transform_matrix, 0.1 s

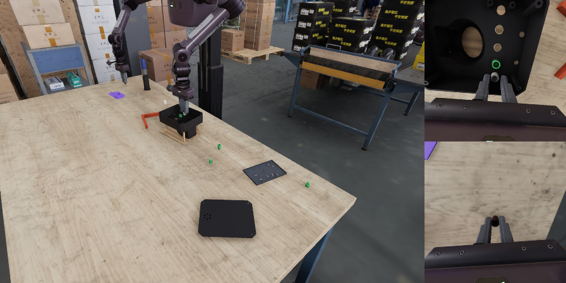R 376 -395 786, 0 0 -100, 18 -98 0, 14. L 369 391 852, 0 0 -100, 18 -98 0, 21. Base. Camera 955 1331 1394, -53 -64 -55, -78 63 1
right matrix: 0.983 0.184 -0.001 0.376 0.184 -0.983 0.002 -0.395 -0.001 -0.002 -1.000 0.786; gripper: 0.014
left matrix: 0.983 0.183 -0.005 0.369 0.183 -0.983 0.000 0.391 -0.005 -0.001 -1.000 0.852; gripper: 0.021
base: 0.000 0.000 0.000

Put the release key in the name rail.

right matrix: 0.983 0.184 0.000 0.376 0.184 -0.983 0.002 -0.395 0.000 -0.002 -1.000 0.787; gripper: 0.000
left matrix: 0.983 0.184 -0.006 0.369 0.184 -0.983 0.000 0.391 -0.006 -0.001 -1.000 0.853; gripper: 0.030
